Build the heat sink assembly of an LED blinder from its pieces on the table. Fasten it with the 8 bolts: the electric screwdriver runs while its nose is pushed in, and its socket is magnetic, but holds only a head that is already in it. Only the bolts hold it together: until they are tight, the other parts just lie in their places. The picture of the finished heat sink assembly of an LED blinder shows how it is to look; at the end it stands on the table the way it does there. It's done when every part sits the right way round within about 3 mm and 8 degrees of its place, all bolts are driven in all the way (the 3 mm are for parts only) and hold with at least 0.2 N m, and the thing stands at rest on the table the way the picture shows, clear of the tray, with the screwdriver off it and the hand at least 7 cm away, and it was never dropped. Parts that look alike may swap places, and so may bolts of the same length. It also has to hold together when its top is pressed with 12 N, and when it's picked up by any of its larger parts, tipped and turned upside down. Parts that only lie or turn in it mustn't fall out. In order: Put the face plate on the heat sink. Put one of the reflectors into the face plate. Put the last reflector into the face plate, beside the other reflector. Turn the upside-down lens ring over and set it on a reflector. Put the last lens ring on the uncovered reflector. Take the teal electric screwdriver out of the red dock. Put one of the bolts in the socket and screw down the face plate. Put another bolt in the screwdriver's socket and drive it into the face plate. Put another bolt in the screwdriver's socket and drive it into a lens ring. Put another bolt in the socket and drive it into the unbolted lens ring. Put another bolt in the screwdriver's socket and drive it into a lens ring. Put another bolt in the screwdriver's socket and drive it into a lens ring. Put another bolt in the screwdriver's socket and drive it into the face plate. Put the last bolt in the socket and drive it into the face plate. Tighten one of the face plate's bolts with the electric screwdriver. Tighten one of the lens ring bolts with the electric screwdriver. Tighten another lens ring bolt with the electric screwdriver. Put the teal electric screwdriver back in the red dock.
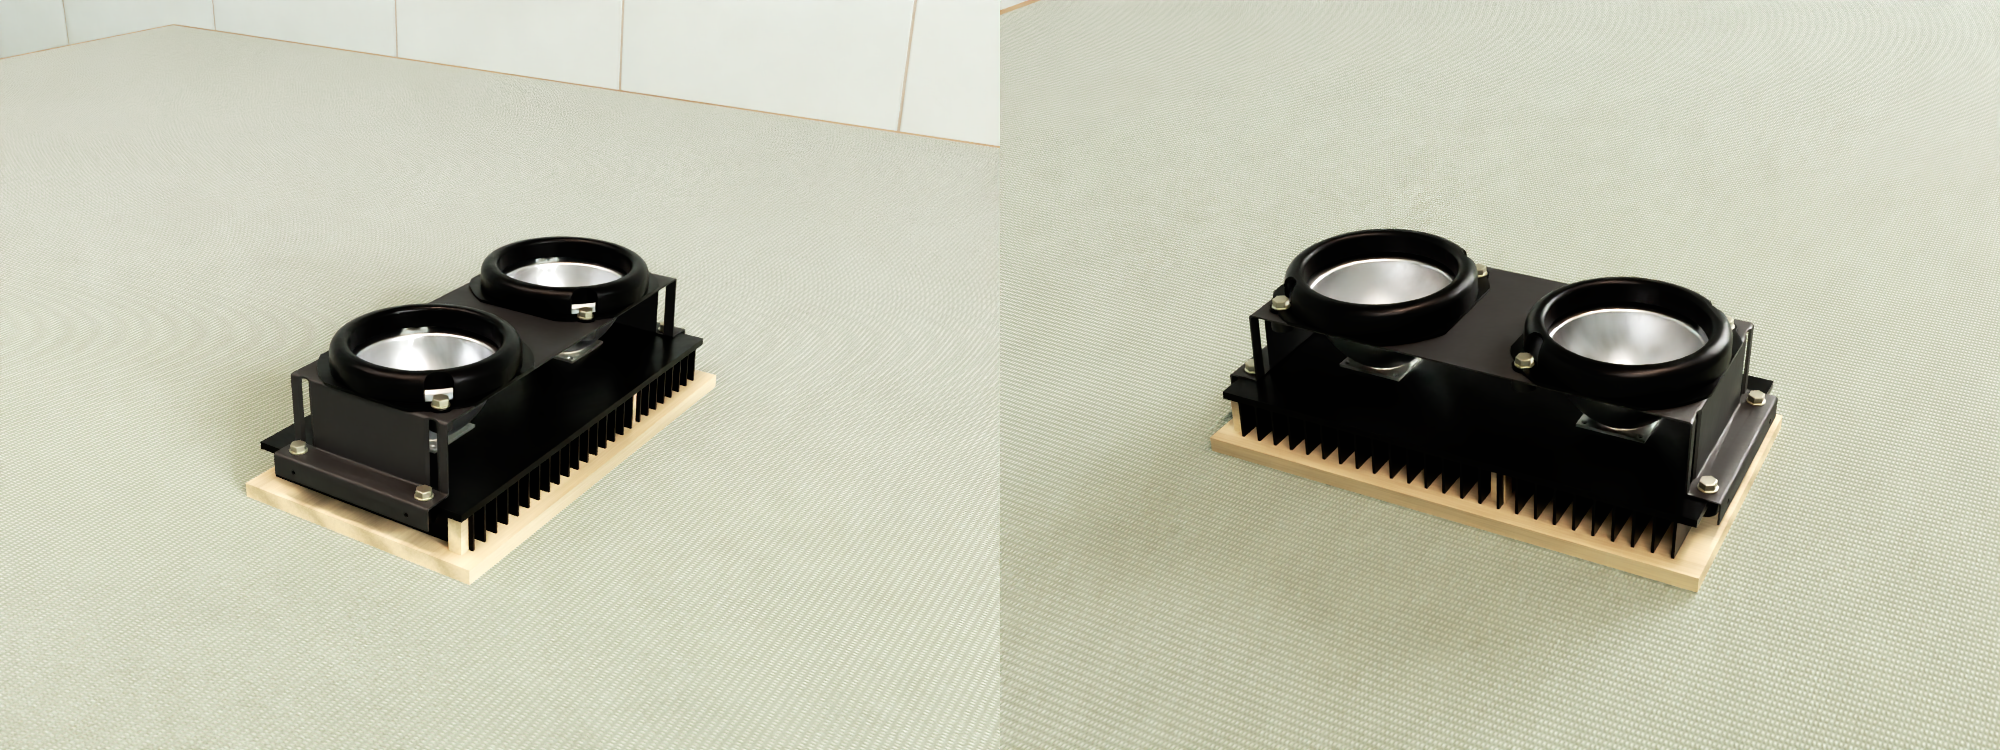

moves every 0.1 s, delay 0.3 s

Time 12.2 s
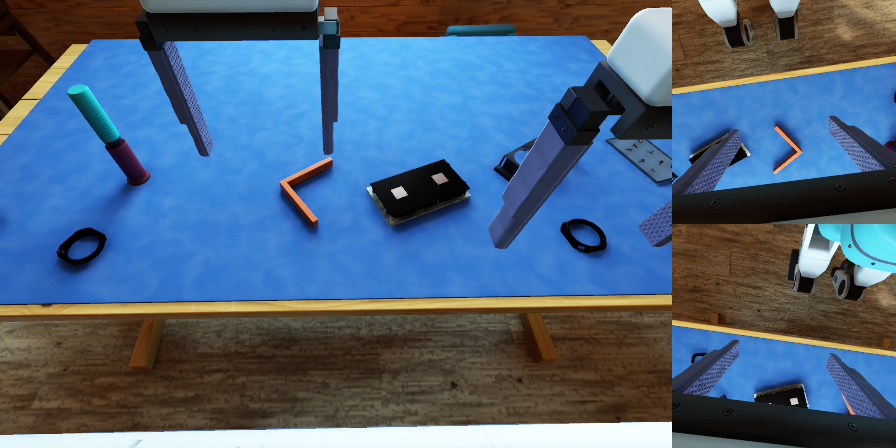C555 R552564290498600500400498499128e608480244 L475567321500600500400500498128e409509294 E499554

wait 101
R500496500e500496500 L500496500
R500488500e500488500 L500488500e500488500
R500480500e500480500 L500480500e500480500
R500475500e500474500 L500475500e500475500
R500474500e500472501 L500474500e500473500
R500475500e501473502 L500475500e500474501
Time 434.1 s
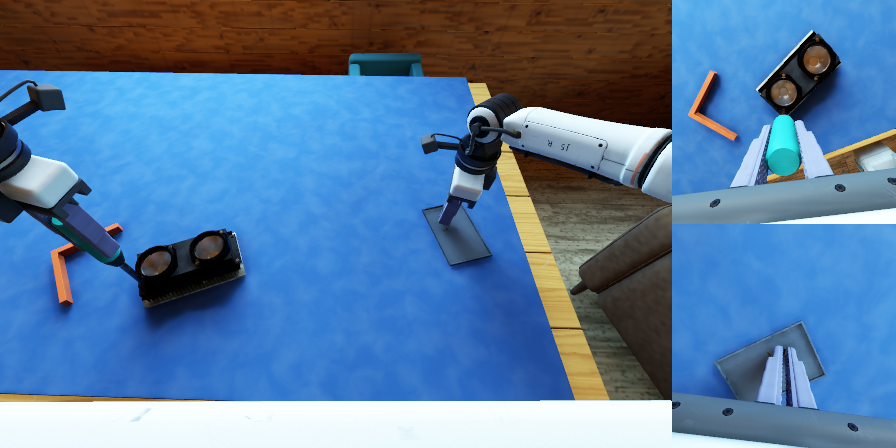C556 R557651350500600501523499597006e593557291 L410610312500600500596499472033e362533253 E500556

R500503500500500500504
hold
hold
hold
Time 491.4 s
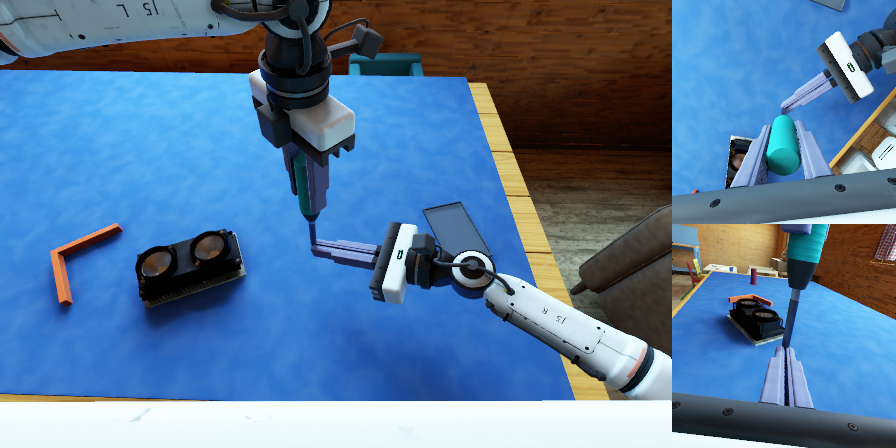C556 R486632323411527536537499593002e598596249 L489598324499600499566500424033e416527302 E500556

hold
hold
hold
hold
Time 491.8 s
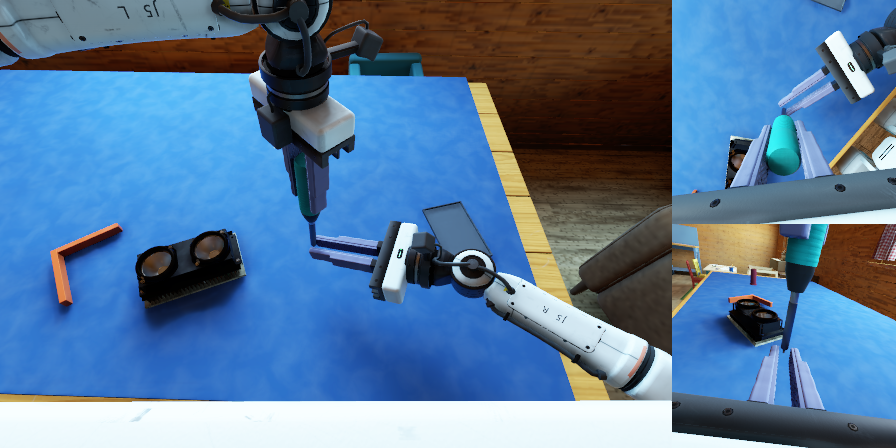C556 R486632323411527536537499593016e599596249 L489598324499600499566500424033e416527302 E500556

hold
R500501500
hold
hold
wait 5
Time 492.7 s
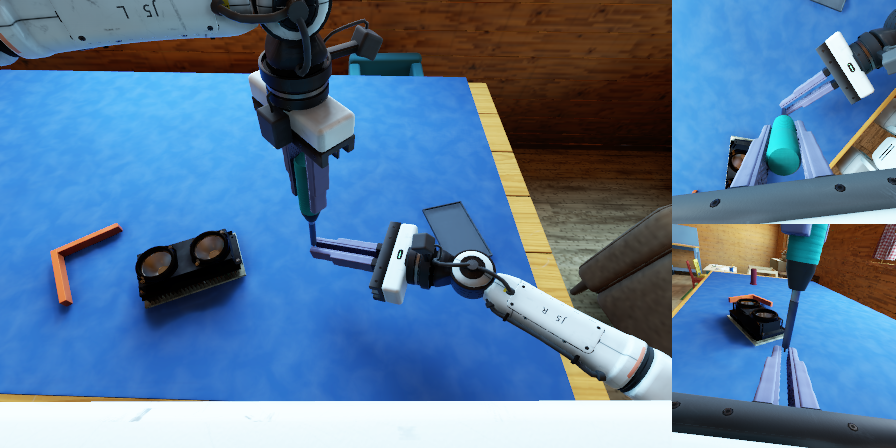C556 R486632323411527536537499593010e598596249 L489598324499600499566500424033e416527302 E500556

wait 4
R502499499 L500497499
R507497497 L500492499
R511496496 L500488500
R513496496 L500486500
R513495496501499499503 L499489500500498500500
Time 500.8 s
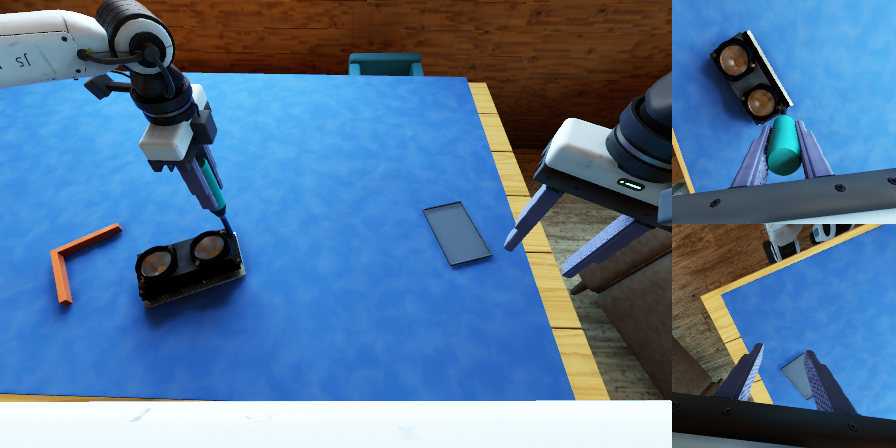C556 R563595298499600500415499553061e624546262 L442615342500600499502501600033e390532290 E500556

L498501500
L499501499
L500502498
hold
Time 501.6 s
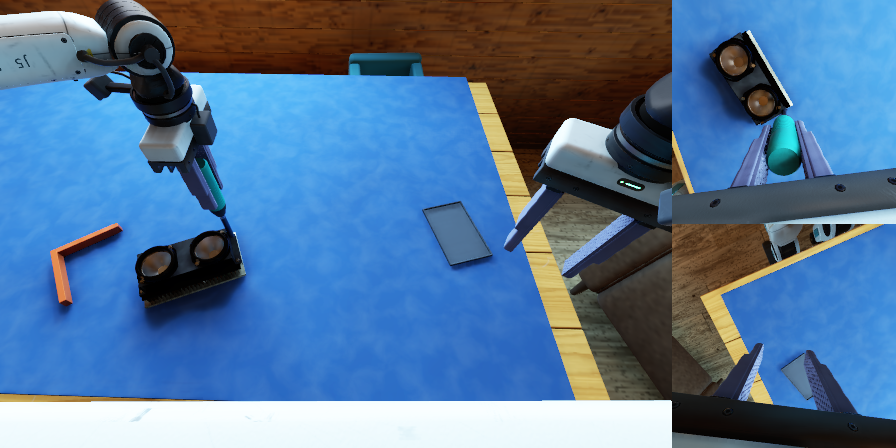C556 R563595298499600500415499553061e624546262 L442615342500600500502500600033e390532290 E500556

hold
hold
hold
hold
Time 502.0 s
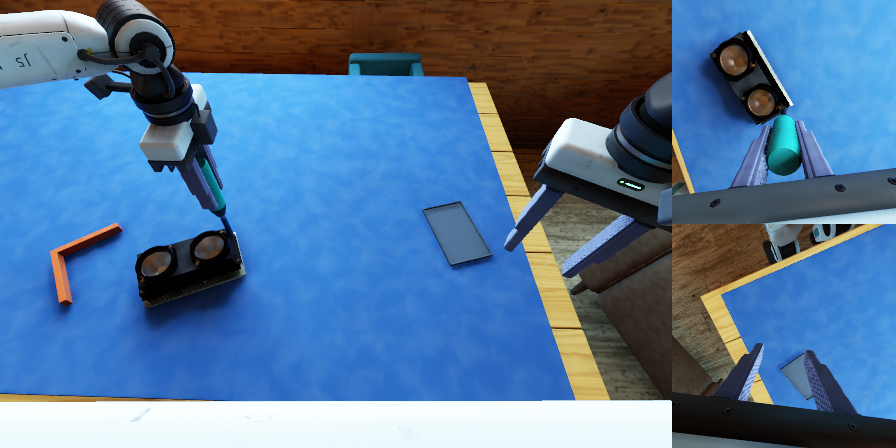C556 R563595298499600500415499553061e624546262 L442615342500600499502501600033e390532290 E500556

hold
L499500499
L498500498
L500499498
L502499499
L502500501
L502500502
L500499503
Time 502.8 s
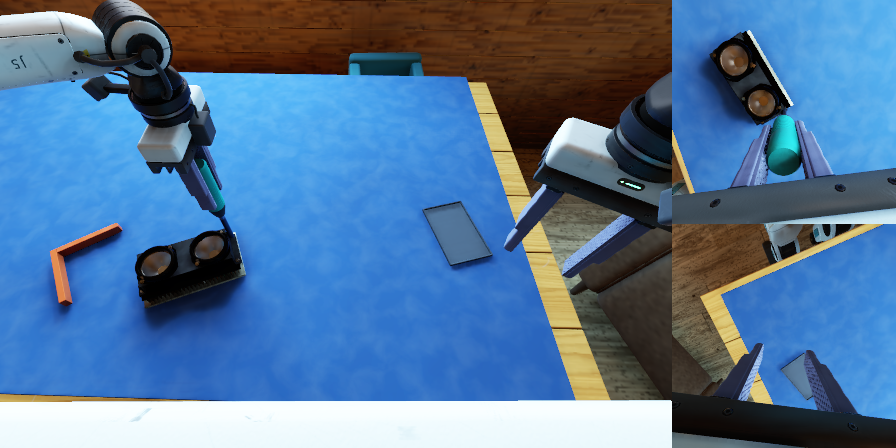C556 R563595298499600500415499553061e624546262 L442615342501600500502500600033e389532289 E500556

L499499503
L498499501
L498500499
L498500498
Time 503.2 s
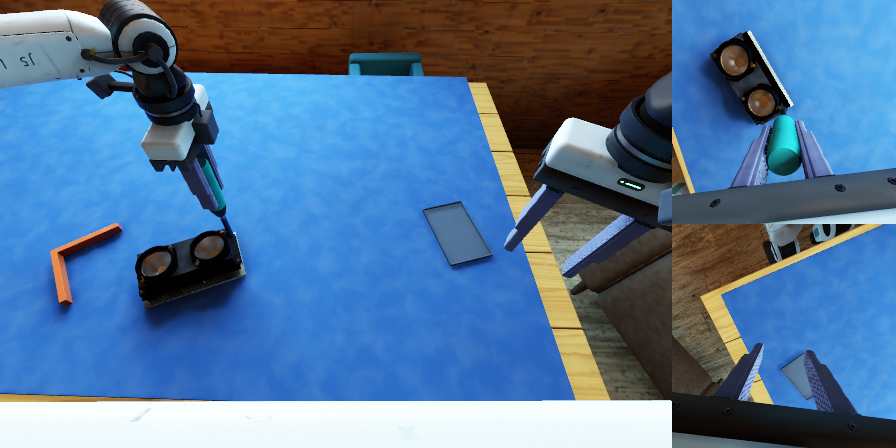C556 R563595298499600500415499553061e624546262 L442615342500600499502501600033e391532291 E500556

L499500498
L501500499
L502500499
L502500501
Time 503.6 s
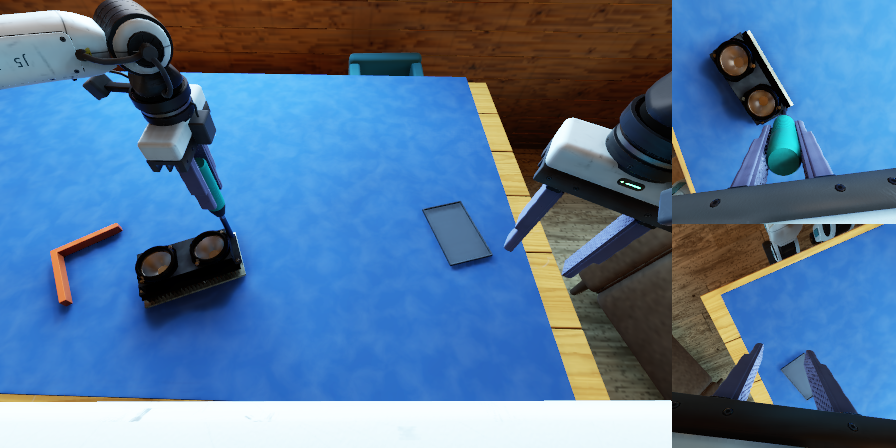C556 R563595298499600500415499553061e624546262 L442615342501600499502501600033e389532290 E500556

L502500502
L501500502
L500500502
L499500501
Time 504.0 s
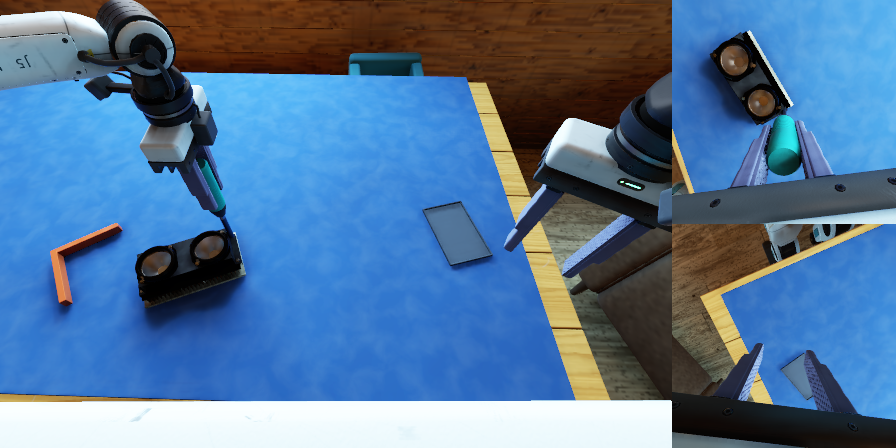C556 R563595298499600500415499553061e624546262 L442615342500600499502501600033e390532290 E500556

L498501500
L499501499
L500501499
R500500500 L501501500
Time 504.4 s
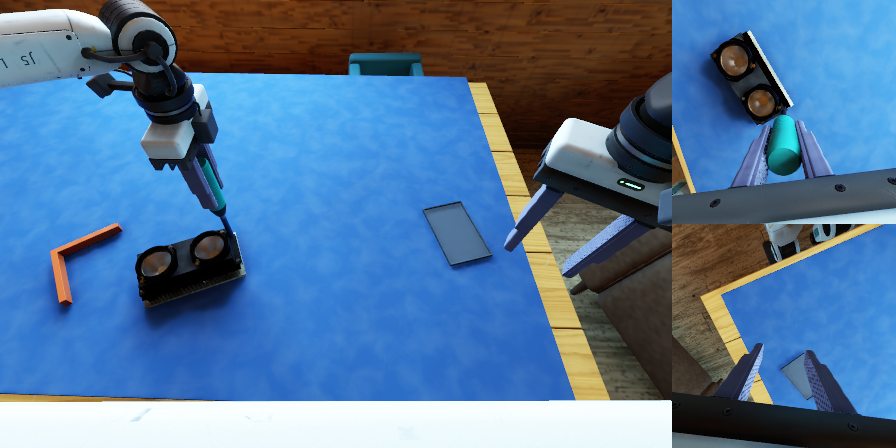C556 R563595298499600500415499553061e624546262 L442615343500600498502502600033e390532291 E500556

hold
hold
hold
hold
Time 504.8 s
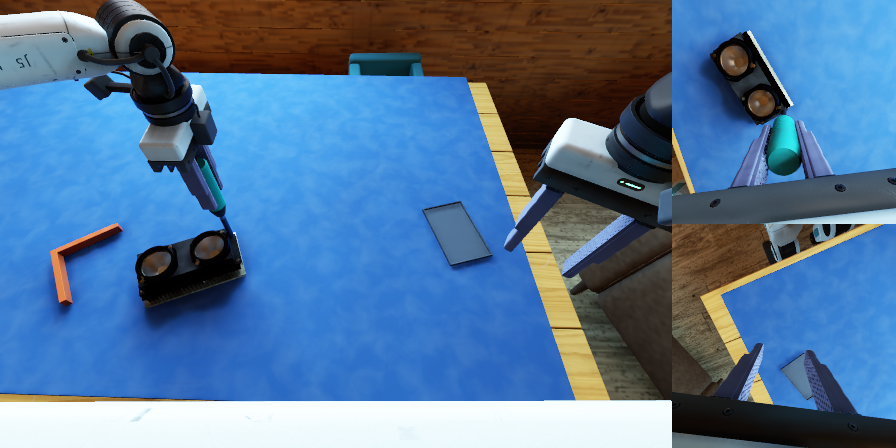C556 R563595298499600500415499553061e624546262 L442615342500600499502501600033e390532290 E500556

L500501500
L499503500
L499505499
L499506499
L499506499
L499507499
L499507499
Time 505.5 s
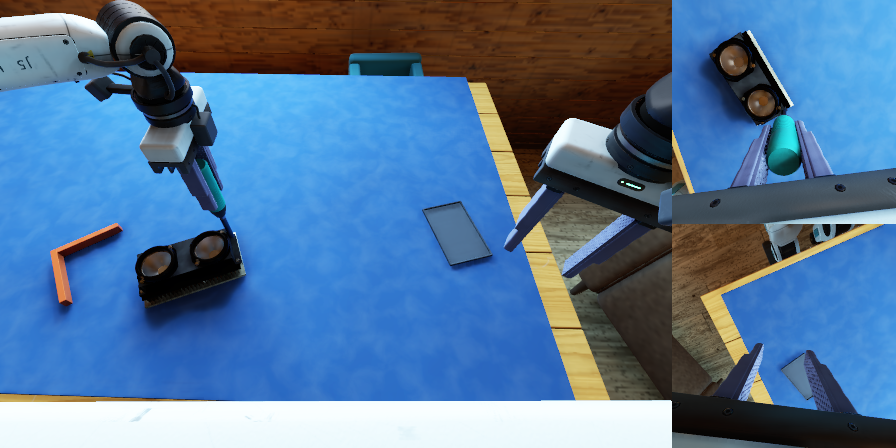C556 R563595298499600500415499553061e624546262 L442616342500600499502501600033e390532290 E500556

L499507499
L499508499
hold
L499508499
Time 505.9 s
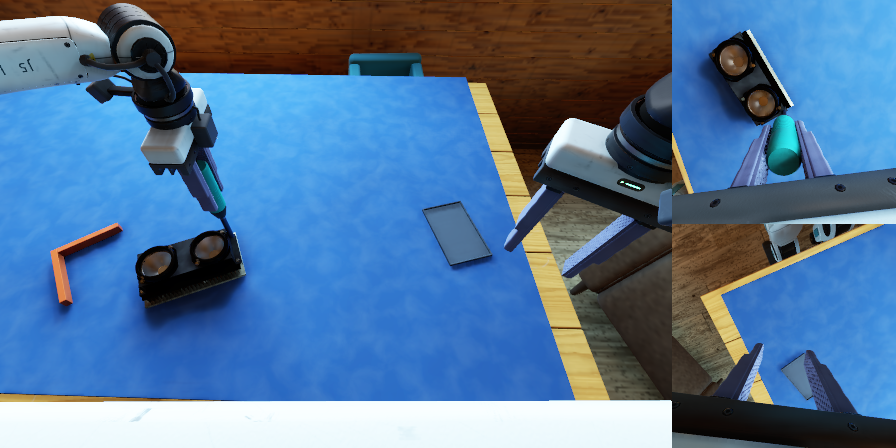C556 R563595298499600500415499553061e624546262 L442616342500600500502500600033e390533290 E500556

hold
L498509499
L498510499
L498509499
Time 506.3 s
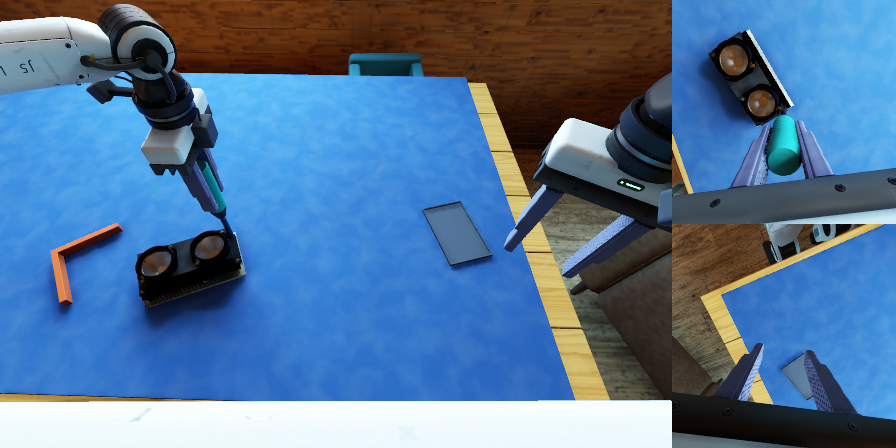C556 R563595298499600500415499553061e624546262 L442616342500600500502500600033e390533290 E500556

hold
hold
hold
hold
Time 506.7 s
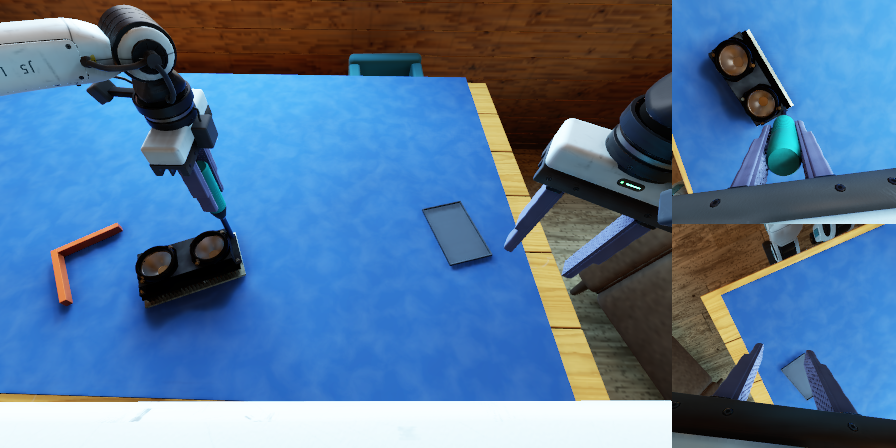C556 R563595298499600500415499553061e624546262 L442616342500600500502500600033e390533290 E500556

hold
hold
hold
hold
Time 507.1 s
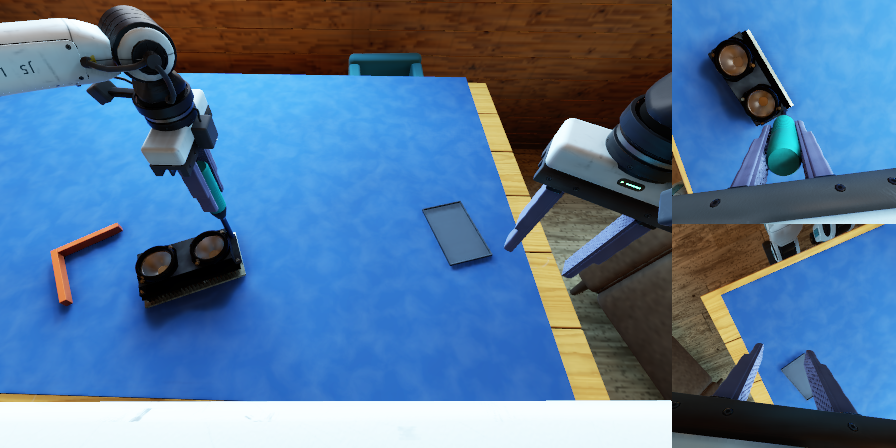C556 R563595298499600500415499553061e624546262 L442616342500600500502500600033e390533290 E500556

hold
hold
hold
hold
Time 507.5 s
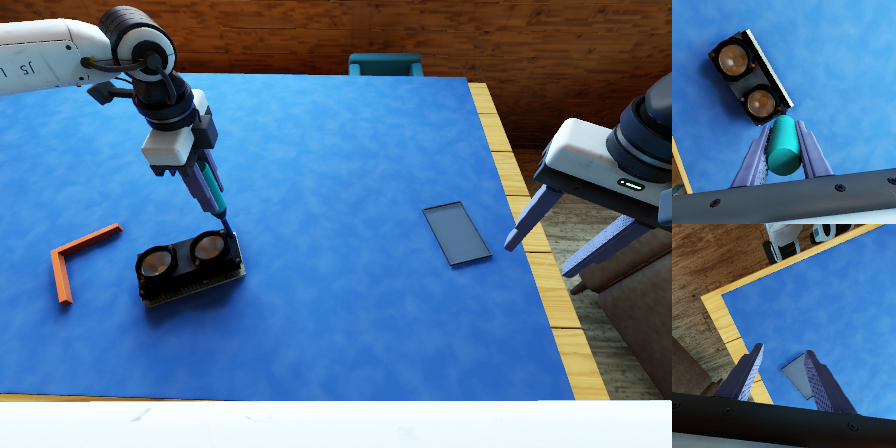C556 R563595298499600500415499553061e624546262 L442617342500600500502500600033e389533290 E500556

hold
hold
hold
hold
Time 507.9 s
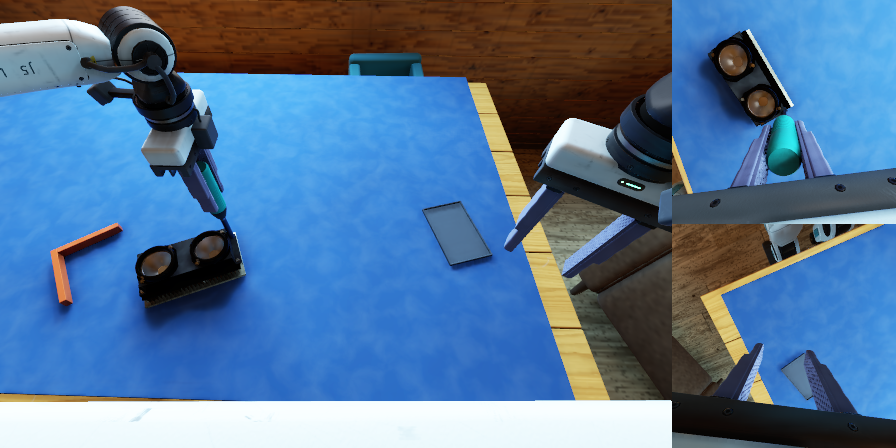C556 R563595298499600500415499553061e624546262 L442617342500600500502500600033e389533290 E500556

hold
hold
hold
hold
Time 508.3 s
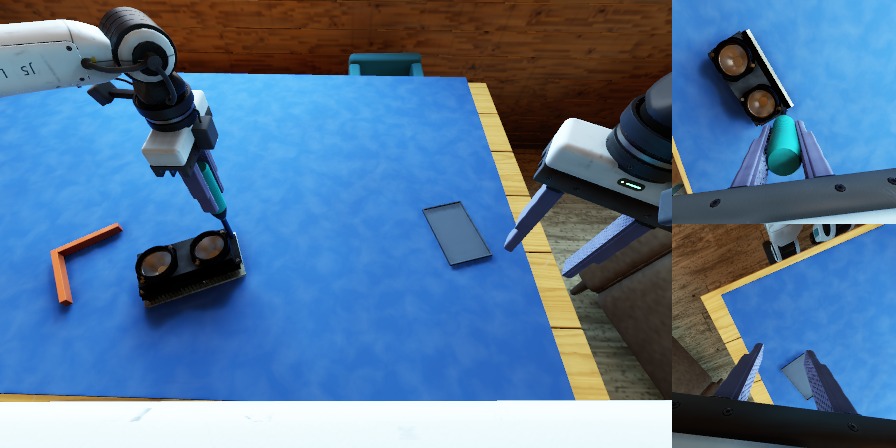C556 R563595298499600500415499553061e624546262 L442617342500600500502500600033e390533290 E500556

hold
hold
hold
hold
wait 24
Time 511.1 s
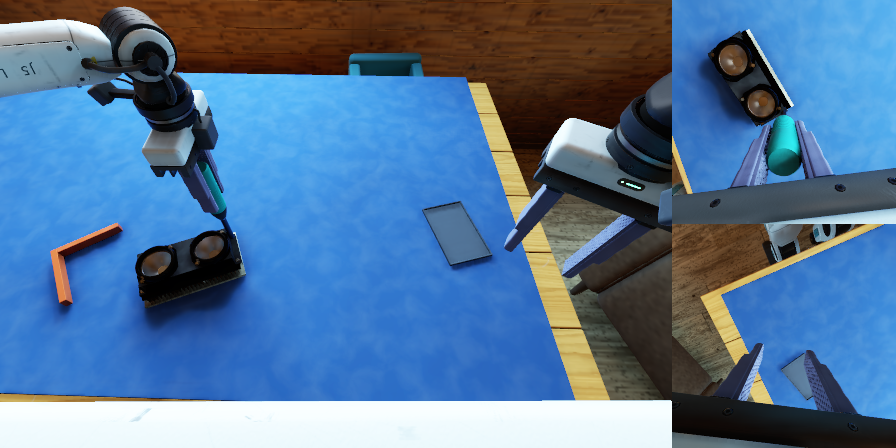C556 R563595298499600500415499553061e624546262 L442617342500600500502500600033e390533290 E500556

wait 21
L498506499
L499503500
L500499502e503496502
Re501497499 L502499503499500502500
L505501503498500505500
R500500500 L509502504497500508500
L512503505497500511500
L514504505496500513500
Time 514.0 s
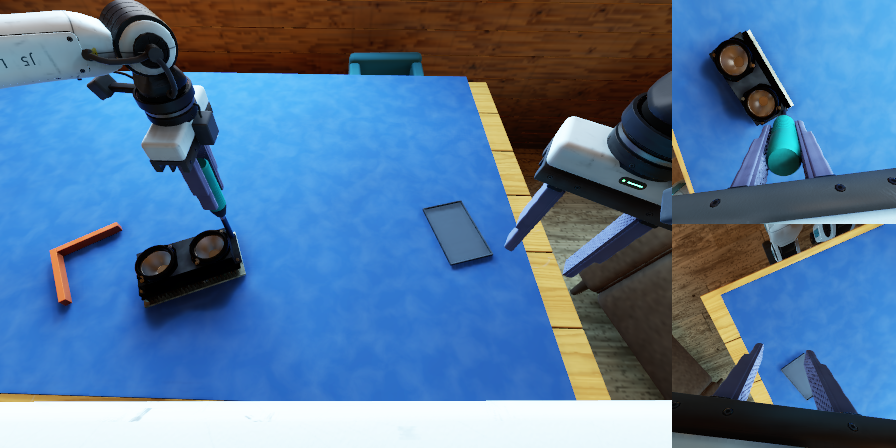C556 R563595298499600500415499553061e624545262 L443616343499600498502502600033e391531291 E500556

L515504506495500514500
L515506507495501515500
L514506506495501515500
L513507506496500513500
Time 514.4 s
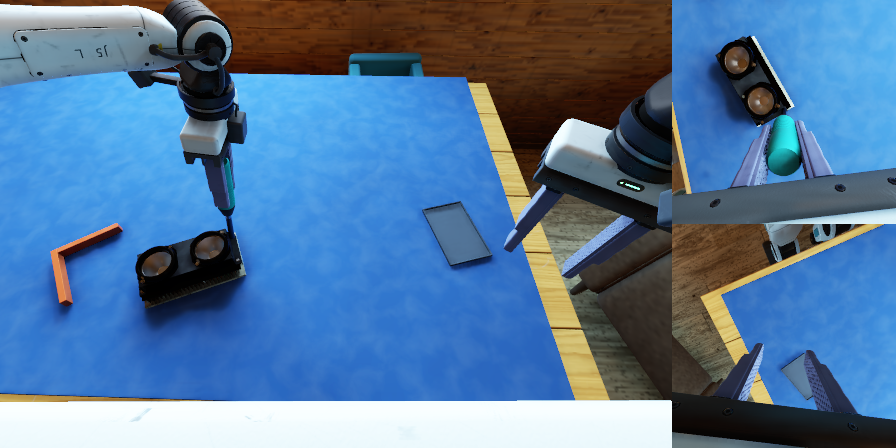C556 R563595297499600500415499553061e624545262 L447616344483598492501508600033e406531299 E500556

L511506505497500512500
L509505504498500509500
L506503503499501506500
L503500502
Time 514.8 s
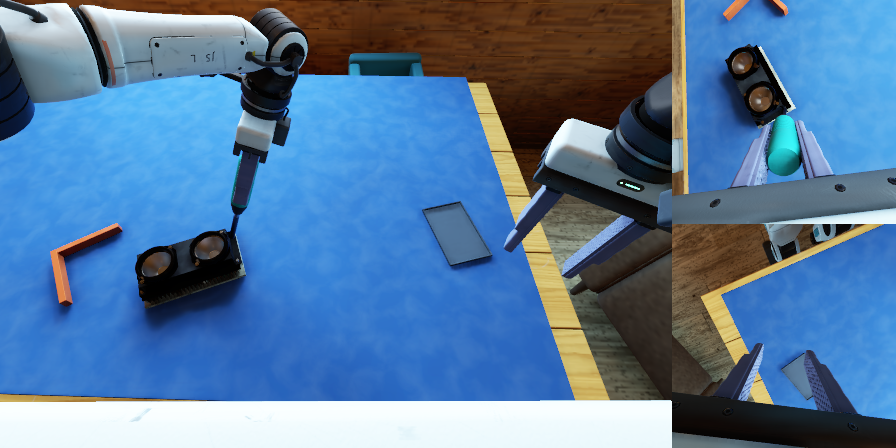C556 R563595297499600500415499553061e624545262 L454618347462591484499517599033e430535305 E500556

L501498501
L501495501501500500500
L501494501
L503491501
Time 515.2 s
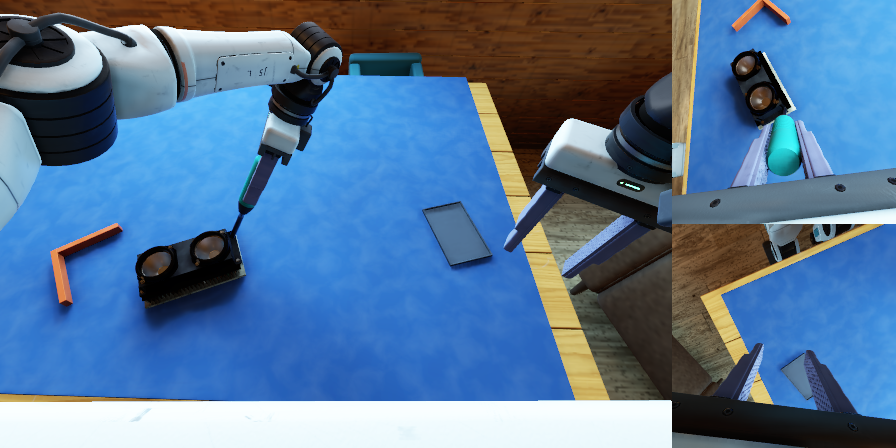C556 R563595297499600500415499553061e624545262 L457620348453586481497520598033e442539305 E500556

L503489501
L501488500500500498500
L497486499501500496500
L493479498503500492500
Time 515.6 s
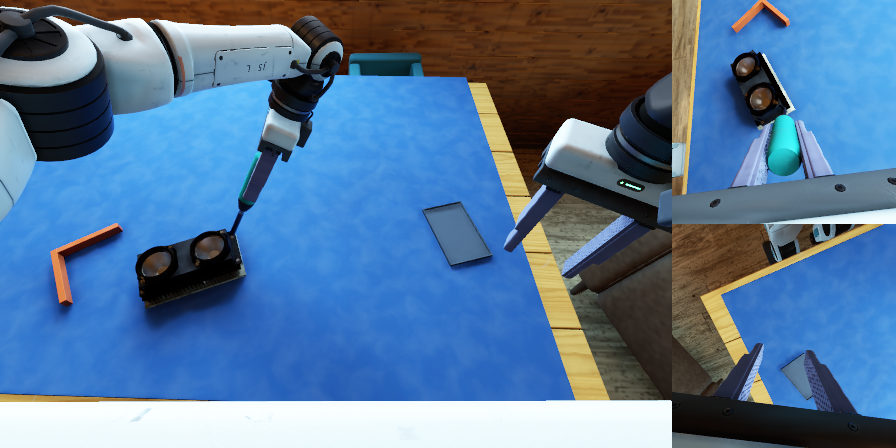C556 R563595297499600500415499553061e624545262 L457617348454587482497519598033e442537305 E500556

L491470497504500489500
L490463495505500486500
L490462492505501484500
L490470485504504484500
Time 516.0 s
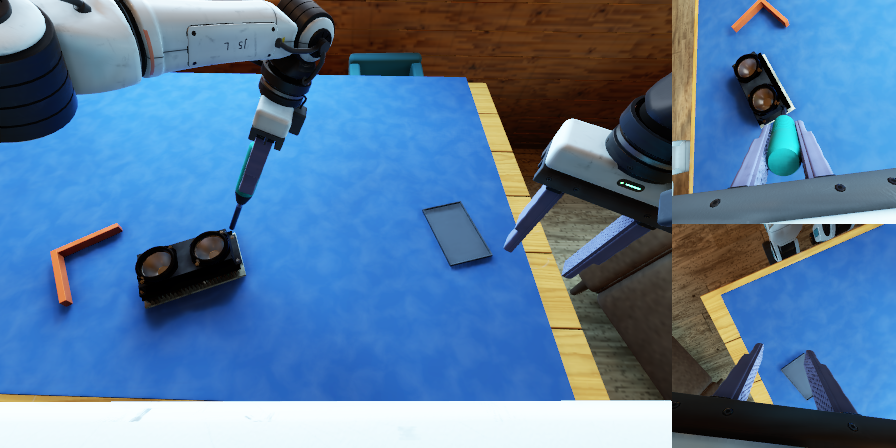C556 R563595297499600500415499553061e624545262 L456611348459590485499517599033e433532305 E500556

L490482475503508484500
L491496466503513486500
L493506463503516488500
L496517471501512491500
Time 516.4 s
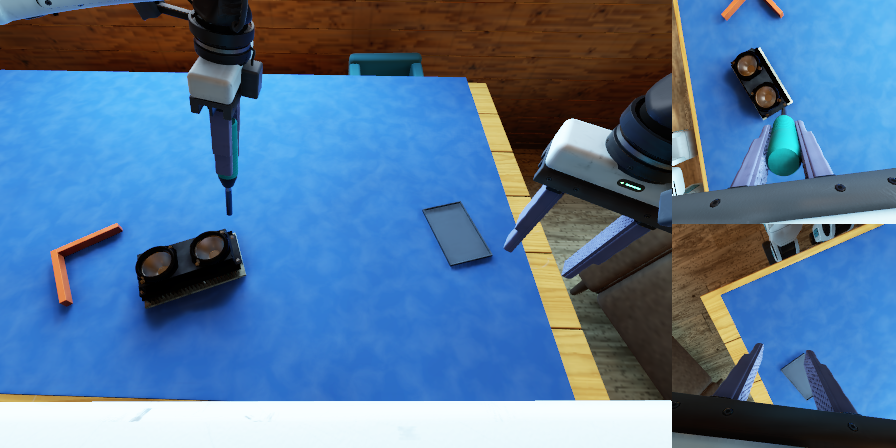C556 R563595297499600500415499553061e625545262 L452597344481598493505508600033e409522299 E500556

L497523483500507495500
L498522493
L498515497
L499507499
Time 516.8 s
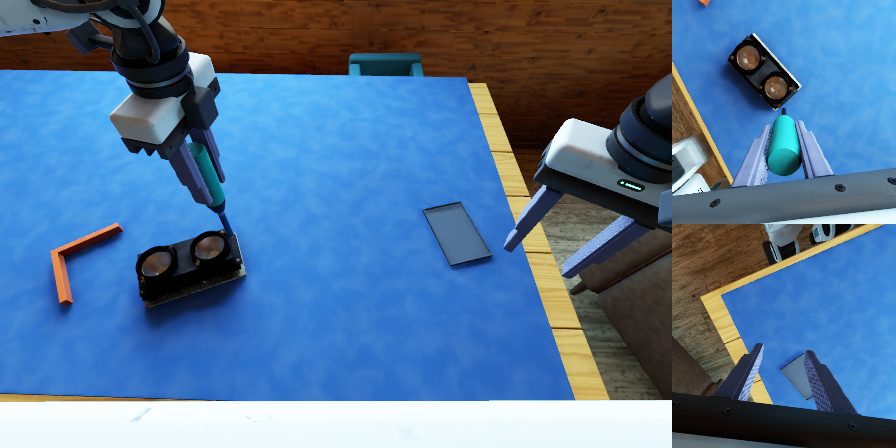C556 R563595298499600500415499553061e625545262 L450599331499600500525500597033e388524288 E500556

hold
hold
hold
hold
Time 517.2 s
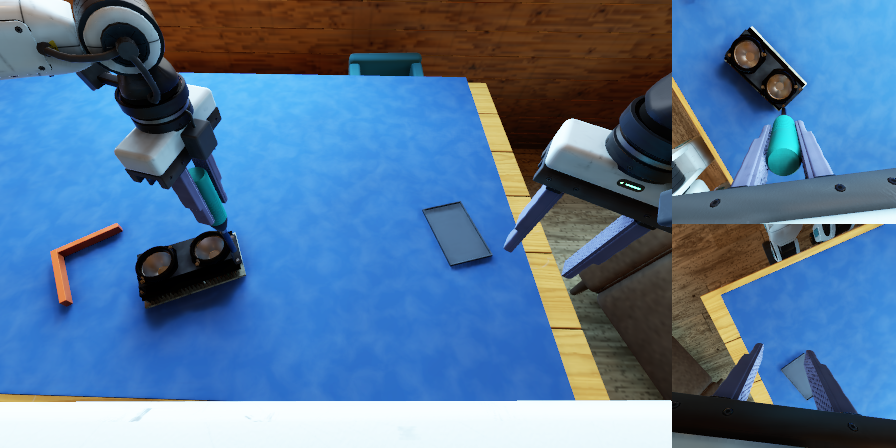C556 R563595297499600500415499553061e624545262 L449606328500600499527500596033e386528287 E500556

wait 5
L500500500
L499504500
L499509500
L499513499
L499514499
L498511499
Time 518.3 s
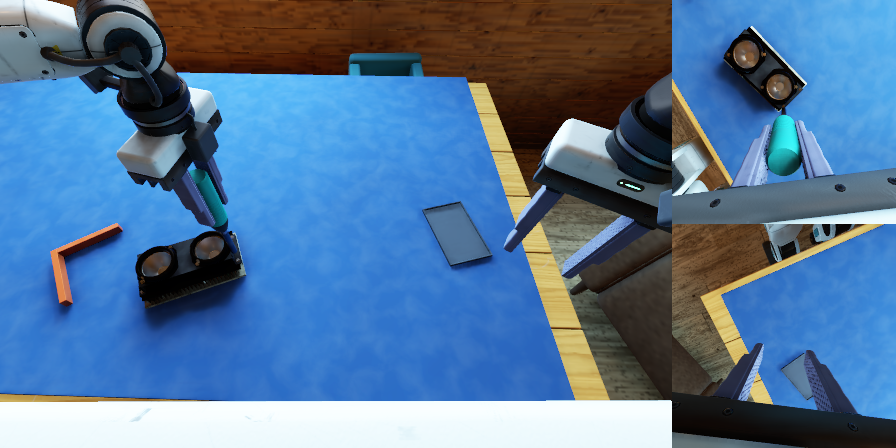C556 R563595297499600500415499553061e624545262 L448608329500600499527501596033e386529287 E500556

L498508500
L499505500
L500503500500504500500
L501502500500515501500
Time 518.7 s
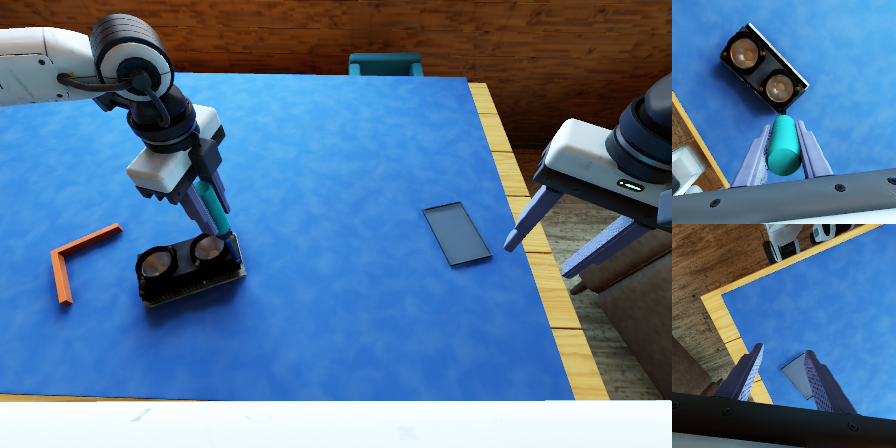C556 R563595297499600500415499553061e624545262 L448613328500600500527500596033e386531287 E500556

L502501500500524501500
L500500500500527500500e501497500
Re500500499 L498500501500527500500
L498500500500527500500
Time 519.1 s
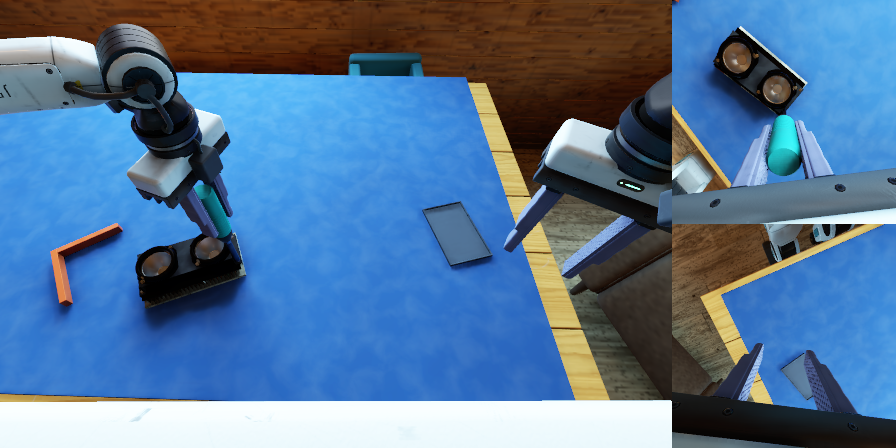C556 R563595297499600500415499553061e624545262 L448615328500600499542501591033e386532287 E500556

L498500499500528500500
L499500498500528500500
L500501498500527501500
L501501499499527501500
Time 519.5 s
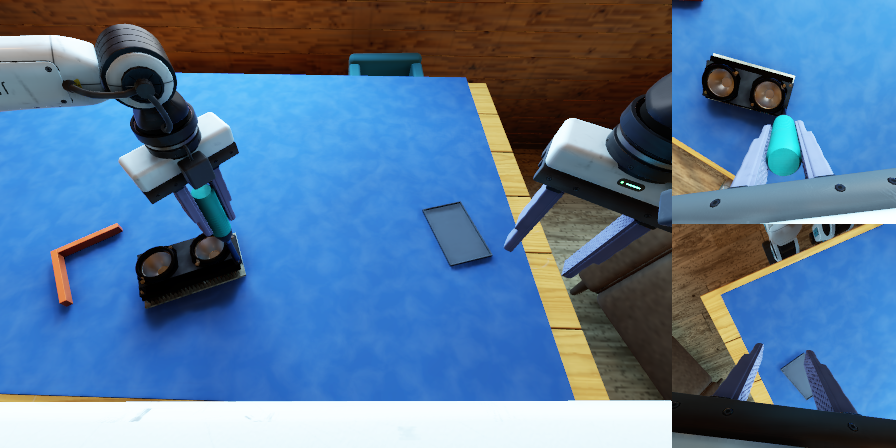C556 R563595297499600500415499553061e624545262 L449615328500600499575500566033e386530287 E500556

L501501499499527500500
L501501500499527500500
L501500501500527500500
L500499501500527500500
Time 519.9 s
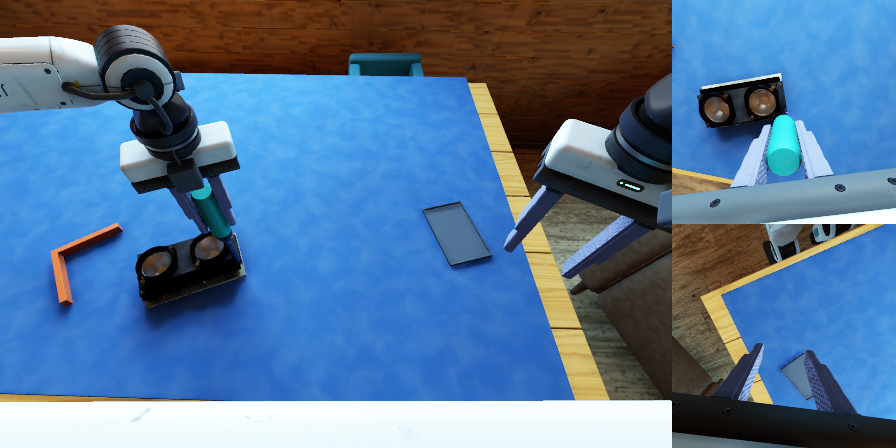C556 R563595297499600500415499553061e624545262 L450615327500600499596500530033e386531287 E500556

L500499501500527500500
L500499500500527500500
L500499500501527500500
L500499500501527500500
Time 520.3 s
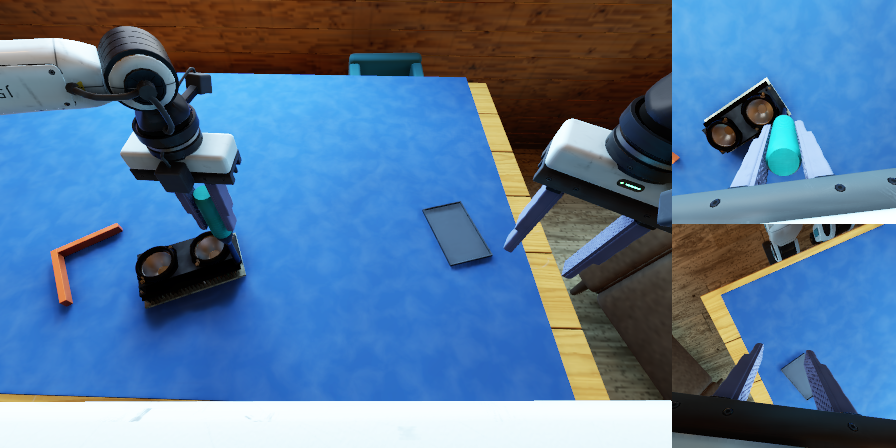C556 R563595297499600500415499553061e624545262 L450616327500600498599500489033e386532287 E500556

L500500501500527500500
L500500501500528500500
L500500500500523500500
L500500500501512499500
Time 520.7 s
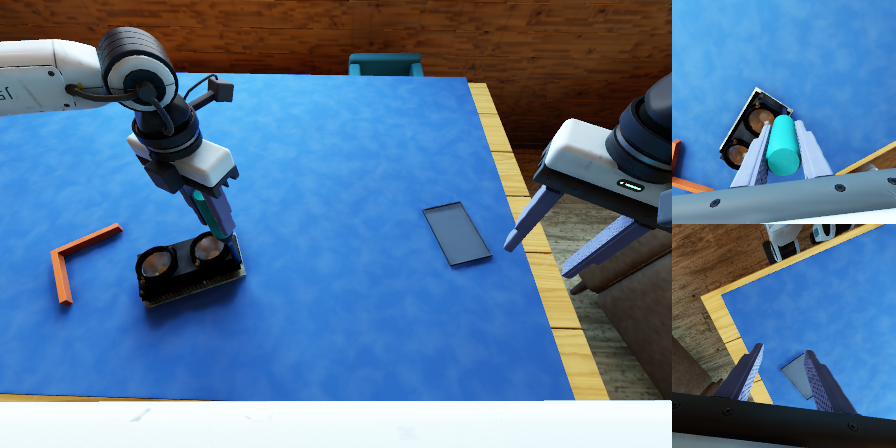C556 R563595297499600500415499553061e624545262 L450616326499600499586500449033e386532287 E500556

hold
L500500501500500500500
L500500501500500500500
hold
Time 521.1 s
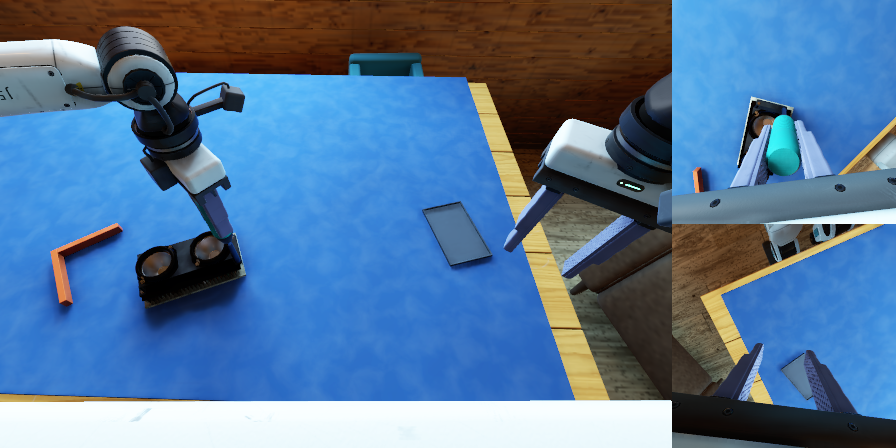C556 R563595297499600500415499553061e625545262 L450616325499600499570500428033e386533287 E500556

L500500500
L500501500
hold
L499503500
